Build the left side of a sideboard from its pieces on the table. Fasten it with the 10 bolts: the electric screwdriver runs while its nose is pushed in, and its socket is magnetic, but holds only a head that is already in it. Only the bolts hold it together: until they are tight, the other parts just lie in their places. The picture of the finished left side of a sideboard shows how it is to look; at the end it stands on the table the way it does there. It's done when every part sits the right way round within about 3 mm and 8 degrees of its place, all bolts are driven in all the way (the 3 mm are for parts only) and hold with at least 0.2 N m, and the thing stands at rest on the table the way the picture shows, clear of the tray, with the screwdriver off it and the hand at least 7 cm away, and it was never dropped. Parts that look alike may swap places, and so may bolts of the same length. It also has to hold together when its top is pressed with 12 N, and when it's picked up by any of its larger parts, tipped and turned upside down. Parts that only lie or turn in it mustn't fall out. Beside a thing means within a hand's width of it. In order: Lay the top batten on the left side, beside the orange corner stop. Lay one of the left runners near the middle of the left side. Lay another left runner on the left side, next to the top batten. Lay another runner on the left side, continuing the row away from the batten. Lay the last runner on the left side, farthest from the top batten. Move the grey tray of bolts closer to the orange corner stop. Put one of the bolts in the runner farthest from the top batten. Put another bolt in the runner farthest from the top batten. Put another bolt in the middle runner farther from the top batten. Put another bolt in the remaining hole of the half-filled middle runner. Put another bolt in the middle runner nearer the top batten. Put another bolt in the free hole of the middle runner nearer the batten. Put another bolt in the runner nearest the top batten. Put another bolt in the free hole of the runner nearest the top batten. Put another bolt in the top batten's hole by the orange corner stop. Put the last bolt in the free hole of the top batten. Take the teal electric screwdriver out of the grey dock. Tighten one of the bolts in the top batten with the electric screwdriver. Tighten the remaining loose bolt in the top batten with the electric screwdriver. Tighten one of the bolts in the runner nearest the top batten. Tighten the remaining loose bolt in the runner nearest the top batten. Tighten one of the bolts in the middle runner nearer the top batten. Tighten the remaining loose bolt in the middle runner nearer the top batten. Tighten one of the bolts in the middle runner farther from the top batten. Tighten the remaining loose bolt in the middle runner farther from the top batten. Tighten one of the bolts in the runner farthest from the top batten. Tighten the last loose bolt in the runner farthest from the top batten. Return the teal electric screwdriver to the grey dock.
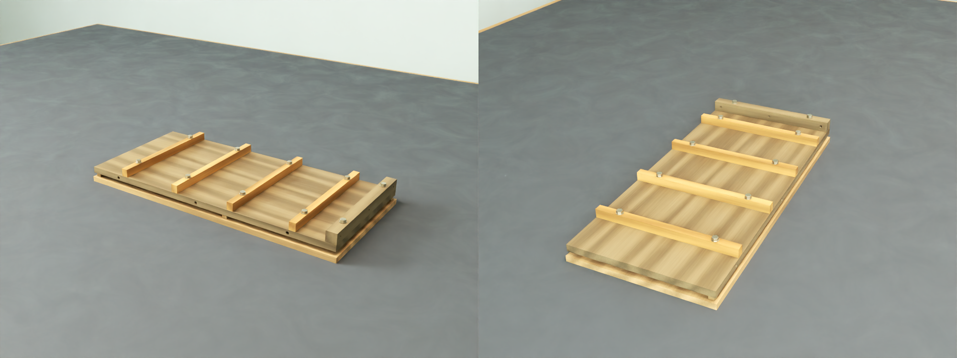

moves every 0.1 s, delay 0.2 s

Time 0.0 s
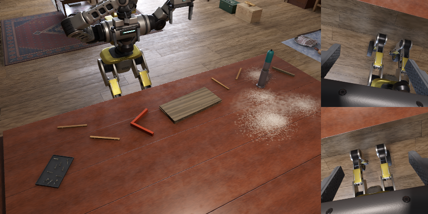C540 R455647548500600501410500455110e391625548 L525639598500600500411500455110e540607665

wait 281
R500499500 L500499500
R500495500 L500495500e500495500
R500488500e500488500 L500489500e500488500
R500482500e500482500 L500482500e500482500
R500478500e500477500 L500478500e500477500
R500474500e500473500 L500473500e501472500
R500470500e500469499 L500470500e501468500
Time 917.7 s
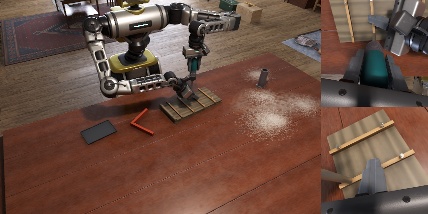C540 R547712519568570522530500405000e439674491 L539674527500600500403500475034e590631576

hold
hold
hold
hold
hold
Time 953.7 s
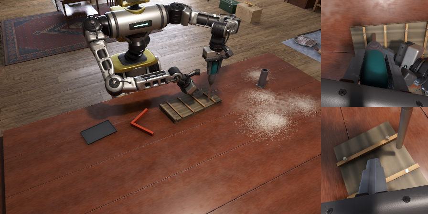C540 R555708524567571522530501405000e450672495 L563668513500600500403500475034e590633578

R510509507
R504510502
R501509500 L500500500
R500506500
R500507500
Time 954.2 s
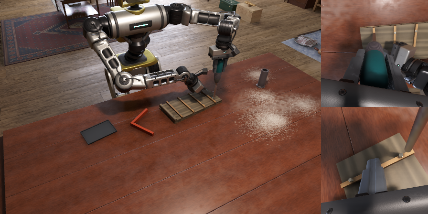C540 R561712528568571522530501405000e454672499 L567668515500600500403500475034e591633581

hold
R499508499
hold
hold
hold
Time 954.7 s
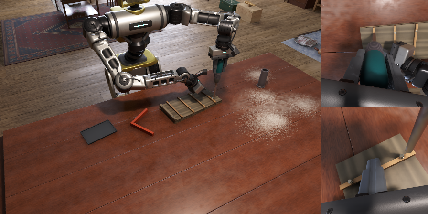C540 R562712529569569522530500405000e455673500 L567669515500600500403500475034e591633581

hold
hold
hold
hold
hold
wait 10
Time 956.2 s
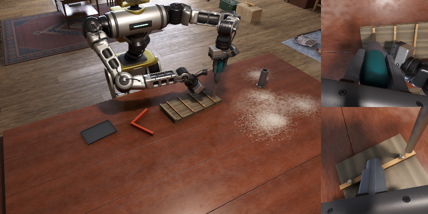C540 R562712529569569522530500405000e454673500 L567669515500600500403500475034e591633581

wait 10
L500500500
L499502502
L498506505
L498507506
hold
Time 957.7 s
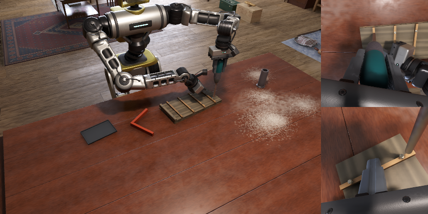C540 R562712529569569522530500405000e454673500 L567669516500600500403500475034e591634582

L500501501
hold
hold
hold
hold
hold
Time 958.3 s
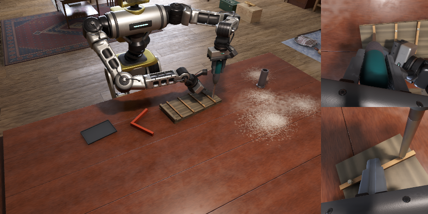C540 R562712529569569522530500405000e454673500 L567671517500600500403500475034e591634583

hold
hold
hold
hold
hold
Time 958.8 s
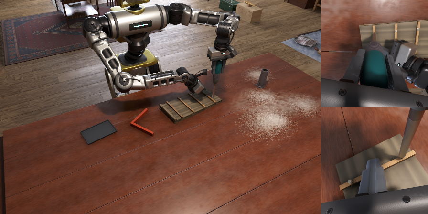C540 R562712529569569522530500405000e454673500 L567671517500600500403500475034e591634583

hold
L500500500
L500503500
L501504500
L501504500
L500504500
L500505500
